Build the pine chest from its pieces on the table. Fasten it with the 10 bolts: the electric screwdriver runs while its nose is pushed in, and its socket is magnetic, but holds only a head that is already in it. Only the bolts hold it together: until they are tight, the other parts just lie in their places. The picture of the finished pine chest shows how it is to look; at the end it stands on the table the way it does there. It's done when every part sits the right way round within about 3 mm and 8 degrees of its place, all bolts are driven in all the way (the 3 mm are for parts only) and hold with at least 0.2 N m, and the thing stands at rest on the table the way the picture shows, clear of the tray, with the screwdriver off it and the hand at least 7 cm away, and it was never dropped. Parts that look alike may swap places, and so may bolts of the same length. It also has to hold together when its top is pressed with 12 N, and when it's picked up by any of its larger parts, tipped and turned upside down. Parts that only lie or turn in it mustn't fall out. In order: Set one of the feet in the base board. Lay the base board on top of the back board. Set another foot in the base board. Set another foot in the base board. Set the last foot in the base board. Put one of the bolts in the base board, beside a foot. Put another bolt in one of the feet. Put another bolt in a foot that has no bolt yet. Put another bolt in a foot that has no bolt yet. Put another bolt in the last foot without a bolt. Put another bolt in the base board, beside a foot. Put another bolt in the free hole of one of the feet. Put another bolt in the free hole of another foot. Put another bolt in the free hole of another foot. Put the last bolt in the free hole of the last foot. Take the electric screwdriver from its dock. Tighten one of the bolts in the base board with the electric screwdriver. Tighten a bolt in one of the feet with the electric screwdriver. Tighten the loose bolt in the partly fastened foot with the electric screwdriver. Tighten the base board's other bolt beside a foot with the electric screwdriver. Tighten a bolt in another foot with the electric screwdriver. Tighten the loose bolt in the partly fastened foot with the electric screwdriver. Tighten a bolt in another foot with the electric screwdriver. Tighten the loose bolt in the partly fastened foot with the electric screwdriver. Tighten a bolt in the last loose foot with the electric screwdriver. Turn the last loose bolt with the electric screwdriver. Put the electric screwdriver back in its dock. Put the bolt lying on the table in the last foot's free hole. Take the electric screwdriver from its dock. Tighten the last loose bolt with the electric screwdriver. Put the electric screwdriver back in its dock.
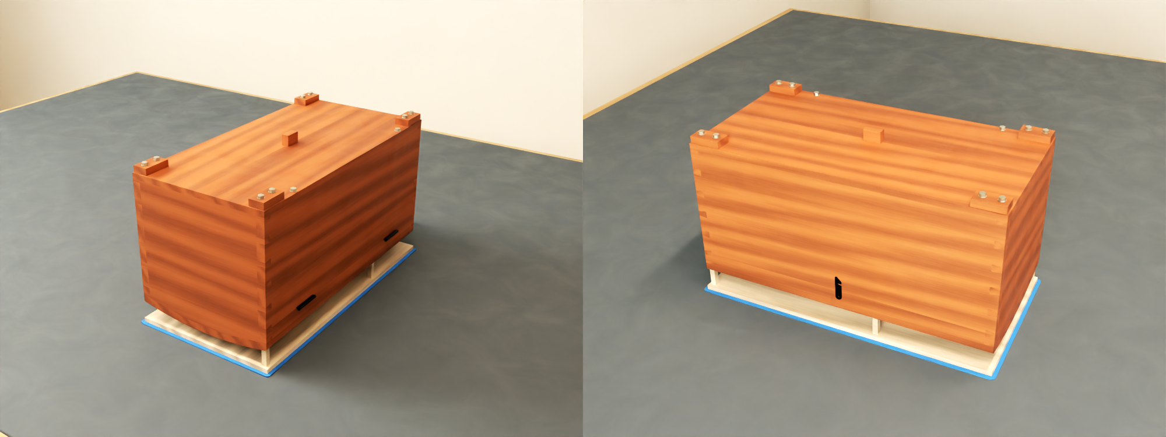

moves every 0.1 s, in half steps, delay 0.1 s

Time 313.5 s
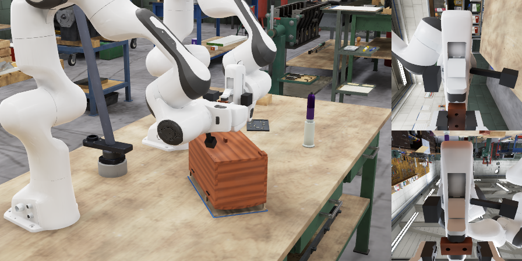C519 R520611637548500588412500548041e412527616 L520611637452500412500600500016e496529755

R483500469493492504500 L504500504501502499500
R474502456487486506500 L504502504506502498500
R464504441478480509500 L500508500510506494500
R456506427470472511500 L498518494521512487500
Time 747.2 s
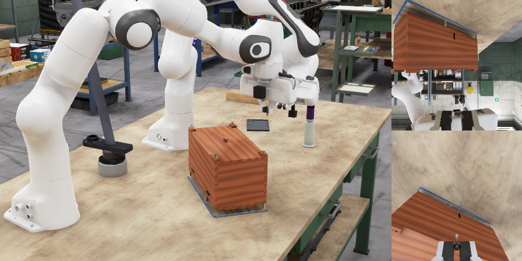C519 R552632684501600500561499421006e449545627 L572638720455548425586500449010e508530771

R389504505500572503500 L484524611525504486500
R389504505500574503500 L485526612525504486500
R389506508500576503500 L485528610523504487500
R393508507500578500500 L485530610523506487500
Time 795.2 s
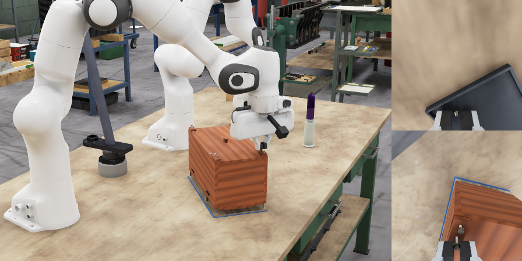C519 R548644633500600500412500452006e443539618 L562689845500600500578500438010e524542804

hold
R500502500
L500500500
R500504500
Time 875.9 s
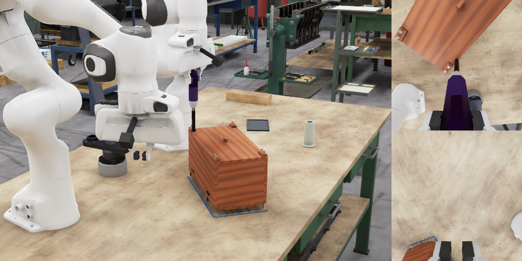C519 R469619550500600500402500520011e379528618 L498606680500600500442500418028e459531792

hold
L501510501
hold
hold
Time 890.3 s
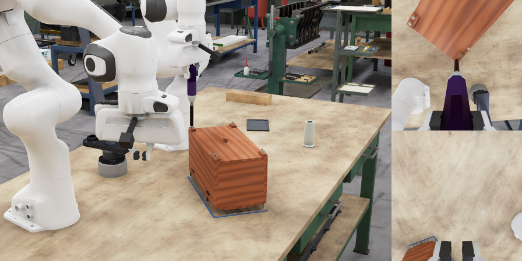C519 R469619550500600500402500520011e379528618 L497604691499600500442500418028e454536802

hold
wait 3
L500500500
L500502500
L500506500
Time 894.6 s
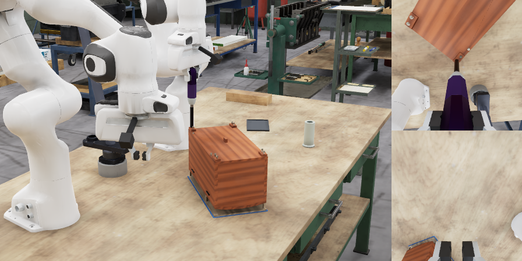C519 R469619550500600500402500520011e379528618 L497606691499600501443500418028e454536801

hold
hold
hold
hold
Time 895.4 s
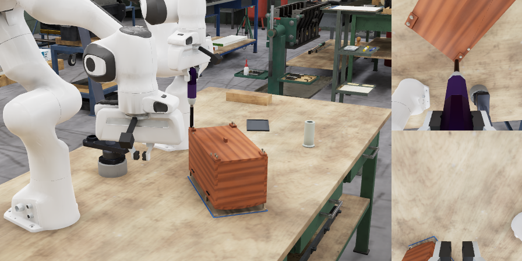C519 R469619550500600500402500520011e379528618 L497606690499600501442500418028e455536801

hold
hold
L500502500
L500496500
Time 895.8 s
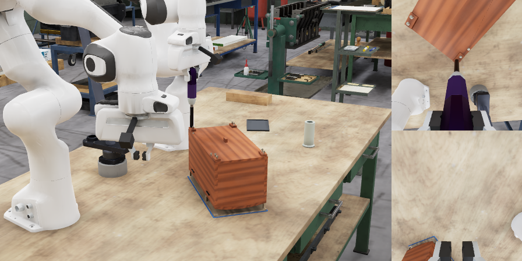C519 R469619550500600500402500520011e379528618 L497606690499600501442500418028e455536801

L500502500
L500512500e493502498
hold
hold
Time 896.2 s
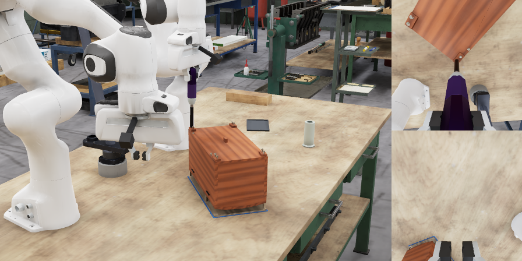C519 R469619550500600500402500520011e379528618 L497606690499600501443500418028e454536801

L499504501
L499502501
L500494500
L499486499
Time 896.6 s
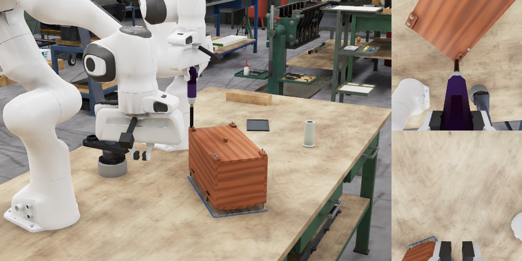C519 R469619550500600500402500520011e379528618 L497605690499600501442500418028e454536801

L498482494
L498476489
L498482489
L498488489
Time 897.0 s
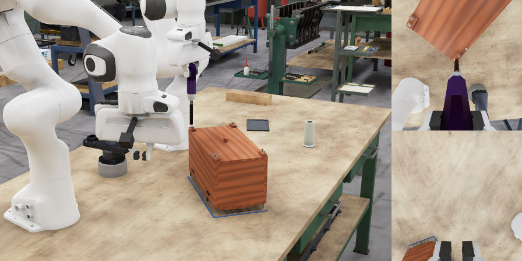C519 R469619550500600500402500520011e379528618 L497601689499600500442500418028e454536800

L499494493
hold
L500498500499500499500
hold
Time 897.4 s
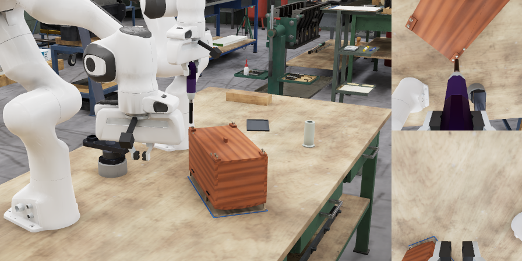C519 R469619550500600500402500520011e379528618 L497601688500600500442500418028e455535800

hold
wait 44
L503500497
L504502496
L506504495
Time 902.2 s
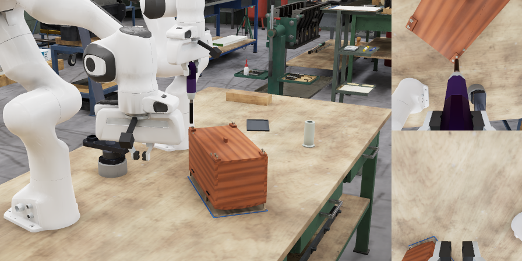C519 R469619550500600500402500520011e379528618 L497601687500600500442500418028e455535799

L506506498
L506506498
L503506497
L501504499
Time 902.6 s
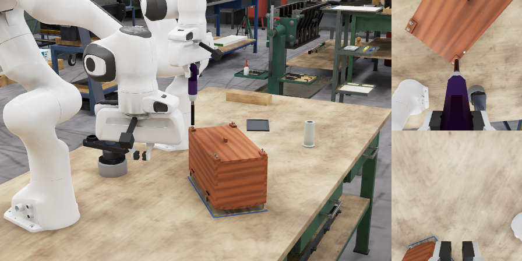C519 R469619550500600500402500520011e379528618 L498602687500600500442500418028e455535798

L500504500
L500502500
hold
L500500500
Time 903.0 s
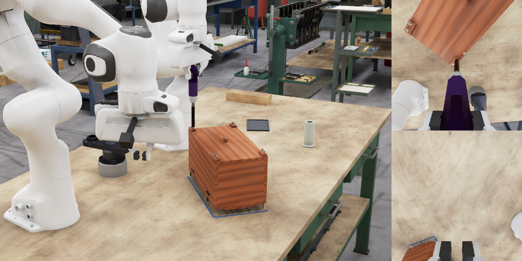C519 R469619550500600500402500520011e379528618 L498603687500600500442500418028e455534798

hold
hold
hold
hold
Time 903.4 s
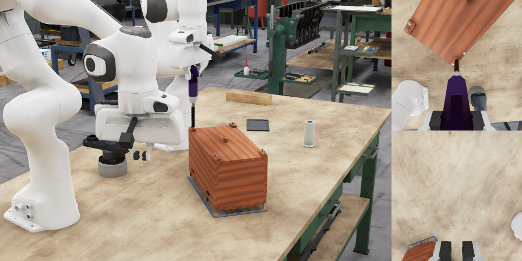C519 R469619550500600500402500520011e379528618 L498604687500600500442500418028e456534798

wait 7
L500500500
L499502501
L499504501
L500508500
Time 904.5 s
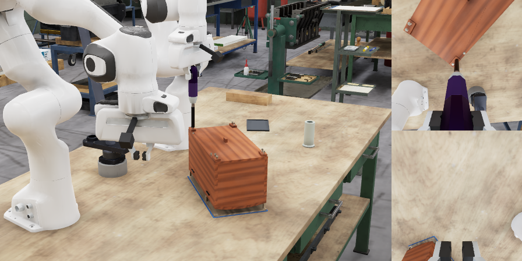C519 R469619550500600500402500520011e379528618 L498604687500600500442500418028e455535798

L500510500
L500510500
hold
hold
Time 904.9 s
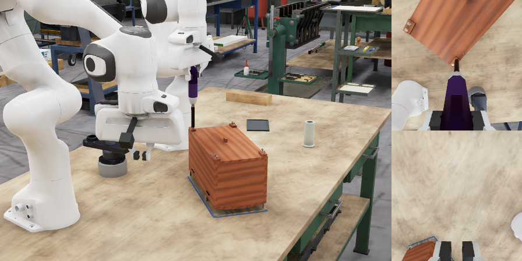C519 R469619550500600500402500520011e379528618 L498604687500600500442500418028e456534798

L500508500
hold
hold
hold
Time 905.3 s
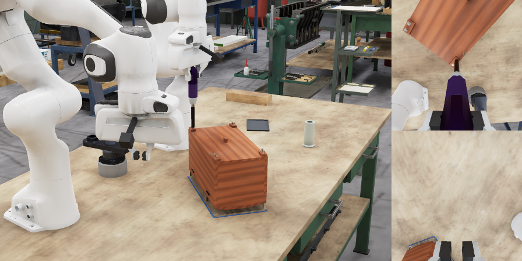C519 R469619550500600500402500520011e379528618 L498605687500600500442500418028e456534798

L500508500
hold
hold
L501508501
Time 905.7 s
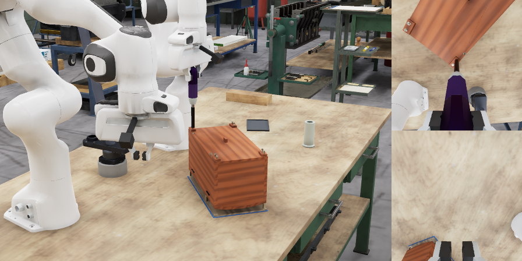C519 R469619550500600500402500520011e379528618 L498605687500600500442500418028e456534798

hold
L500508500
hold
L499508501
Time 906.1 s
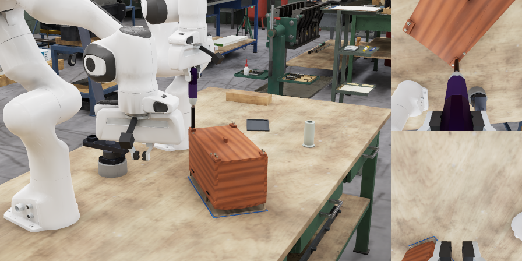C519 R469619550500600500402500520011e379528618 L498605687500600500442500418028e456534798

hold
L500508500
L500508500
hold
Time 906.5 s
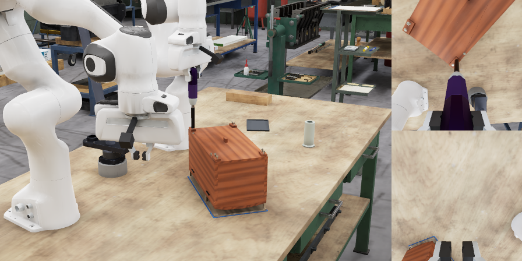C519 R469619550500600500402500520011e379528618 L498605687500600500442500418028e456534798

hold
L500508500
hold
hold
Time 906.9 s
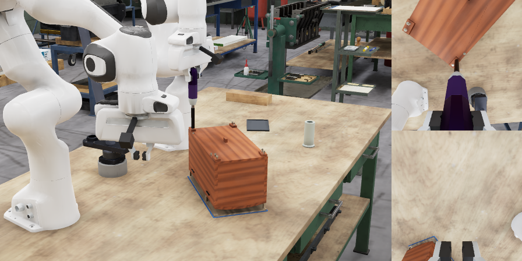C519 R469619550500600500402500520011e379528618 L498605687500600500442500418028e456534798

hold
L500508503
hold
L500508500
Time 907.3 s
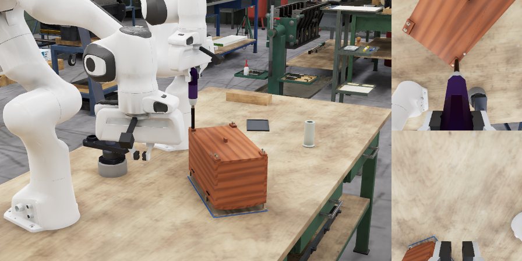C519 R469619550500600500402500520011e379528618 L498605687500600500442500418028e456534798

L500508500
L500508500
hold
L500508500
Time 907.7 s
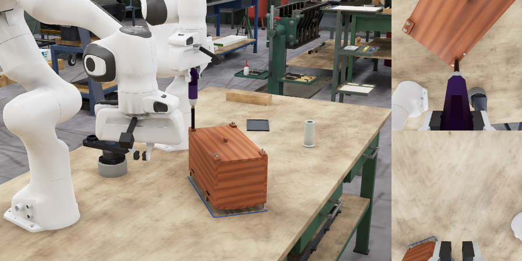C519 R469619550500600500402500520011e379528618 L498606687500600500442500418028e456534798

hold
hold
L499508501
hold
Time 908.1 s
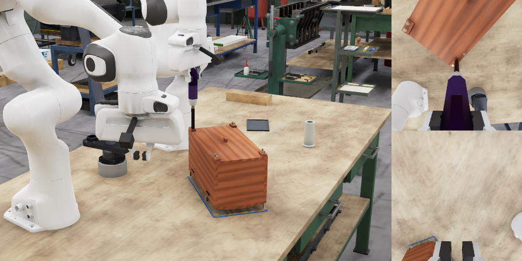C519 R469619550500600500402500520011e379528618 L498606687500600500442500418028e456534798

hold
hold
hold
hold
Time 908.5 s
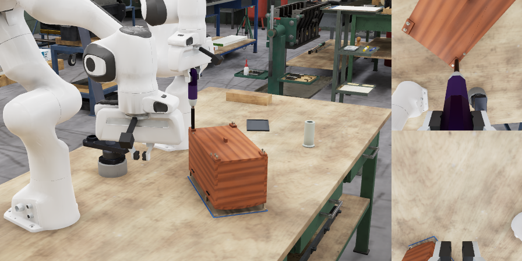C519 R469619550500600500402500520011e379528618 L498606687500600500442500418028e456534798

hold
hold
hold
hold
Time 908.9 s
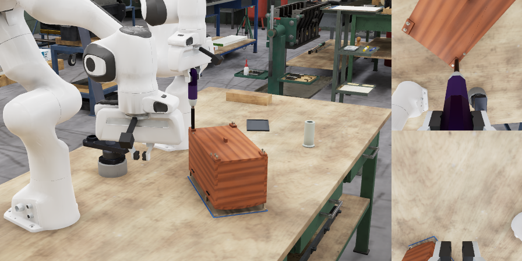C519 R469619550500600500402500520011e379528618 L498606687500600500442500418028e456534798

hold
L500504500
L500498500
L500500500
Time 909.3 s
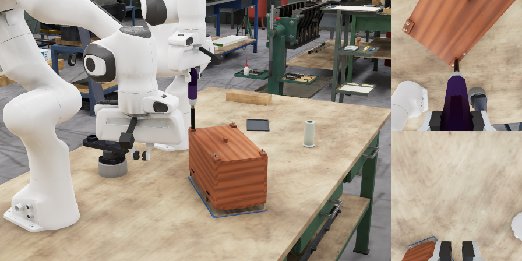C519 R469619550500600500402500520011e379528618 L498605687500600500442500418028e456534798

L500510500
L500512500
hold
hold
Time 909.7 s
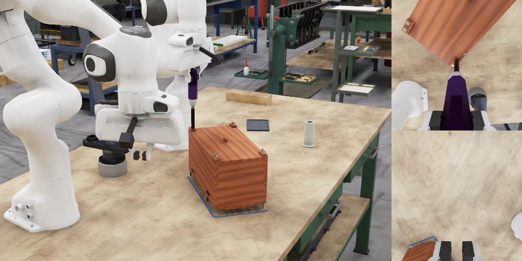C519 R469619550500600500402500520011e379528618 L498606687500600500443500418028e456534798

L500502500
L500498500
L500492500
L497486503
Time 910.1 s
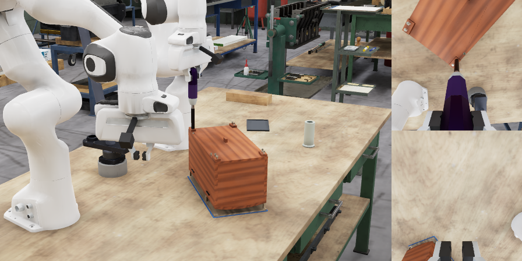C519 R469619550500600500402500520011e379528618 L498605687500600500442500418028e456534798

L493478507e488508508
L487478509
L484486512
L484490512
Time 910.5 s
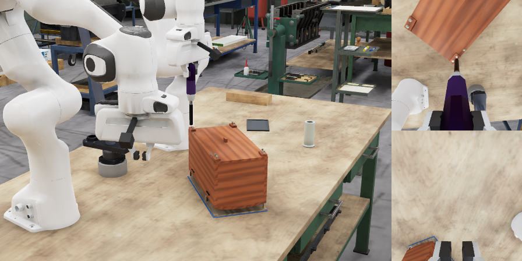C519 R469619550500600500402500520011e379528618 L496602688500600500442500418028e454536801

L488492508
L494496505
hold
hold
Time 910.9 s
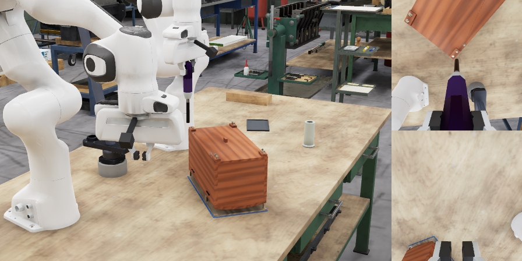C519 R469619550500600500402500520011e379528618 L494601690500600500442500418028e453537803

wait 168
L501498501
L505498506
L506498510
L506498510
L504498507
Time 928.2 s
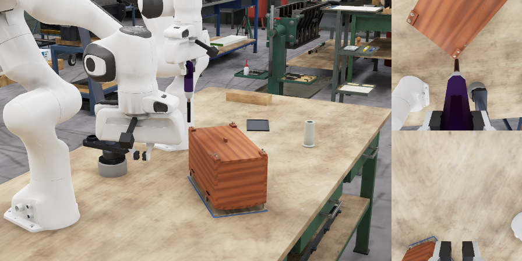C519 R469619550500600500402500520011e379528618 L495601691500600500442500418028e453538804

hold
hold
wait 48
L501500499
L503502497
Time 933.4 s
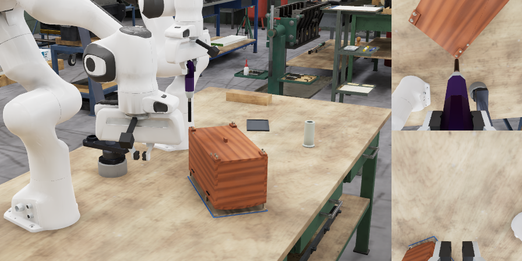C519 R469619550500600500402500520011e379528618 L495601692500600500442500418028e453538804

L506506498
L507510496
L506510495
L504508496
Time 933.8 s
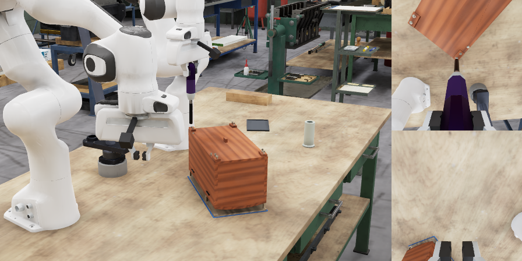C519 R469619550500600500402500520011e379528618 L497603691500600500442500418028e453537802

L501506499
L500506500
L500506500
L500504500
